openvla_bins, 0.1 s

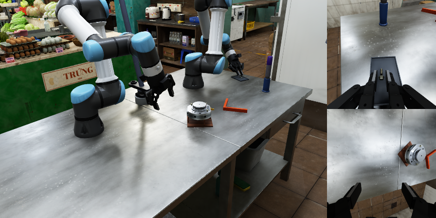R 3 -35 1093, 28 73 63, 66 -62 43, 85. L 572 -273 1976, 30 88 -37, -93 19 -31, 19. Camera 673, -4 -90 -43

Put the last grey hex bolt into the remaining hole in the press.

128 128 128 128 128 128 254 128 130 129 128 128 128 56
